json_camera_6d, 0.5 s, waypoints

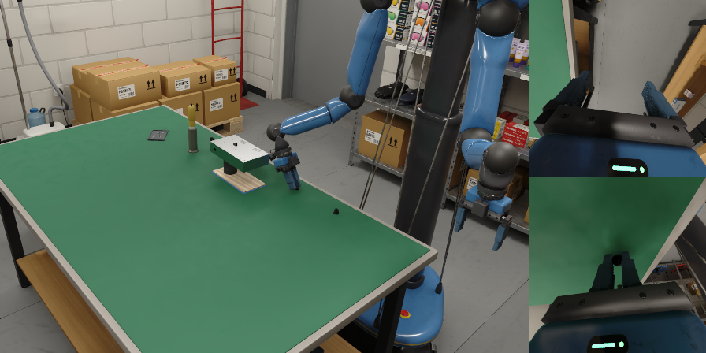R 119 34 1919, 34 93 13, 67 -33 66, 19. L 550 151 1249, -3 88 48, 66 38 -65, 94. Base. Camera 965, 3 -88 -48
{"right": {"position": [0.119, 0.034, 1.919], "rotation": [-0.658, 0.134, 0.741, 0.674, -0.334, 0.659], "gripper": 0.019}, "left": {"position": [0.550, 0.151, 1.249], "rotation": [0.749, -0.297, 0.592, 0.661, 0.377, -0.648], "gripper": 0.094}, "base": [0.000, 0.000, 0.000]}

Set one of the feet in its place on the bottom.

{"right": {"position": [0.097, -0.017, 1.886], "rotation": [-0.844, -0.231, 0.484, 0.532, -0.249, 0.810], "gripper": 0.000}, "left": {"position": [0.550, 0.151, 1.249], "rotation": [0.749, -0.297, 0.592, 0.661, 0.377, -0.648], "gripper": 0.094}, "base": [0.000, 0.000, 0.000]}
